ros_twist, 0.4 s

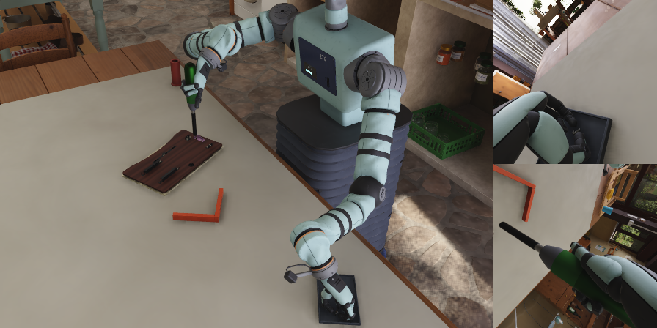R 559 -47 320, 80 -38 -47, 34 93 -17, 0, tips 57 79 66, 17 28 69, 4 21 57. L 453 591 1, 0 -1 -100, 40 -92 1, 4, tips 15 -27 90, 15 -52 91, 5 -36 62. Base. Camera 1012 1149 1003, -40 -70 -59, -87 49 0

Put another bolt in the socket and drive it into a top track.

right_twist: {linear: {x: 0.000, y: -0.001, z: 0.000}, angular: {x: 0.00, y: 0.00, z: 0.00}}
right_gripper: {position: 0.000}
right_thumb: {thumb_x: 0.000, thumb_y: 0.000, thumb_z: 0.000}
right_index: {index_x: 0.000, index_y: 0.000, index_z: 0.000}
right_middle: {middle_x: 0.000, middle_y: 0.000, middle_z: 0.000}
left_twist: {linear: {x: 0.000, y: 0.000, z: -0.006}, angular: {x: 0.01, y: 0.00, z: 0.00}}
left_gripper: {position: 0.002}
left_thumb: {thumb_x: -0.001, thumb_y: -0.006, thumb_z: 0.000}
left_index: {index_x: 0.000, index_y: 0.006, index_z: 0.003}
left_middle: {middle_x: 0.000, middle_y: 0.000, middle_z: 0.000}
cmd_vel: {linear: {x: 0.000, y: 0.000}, angular: {z: 0.000}}
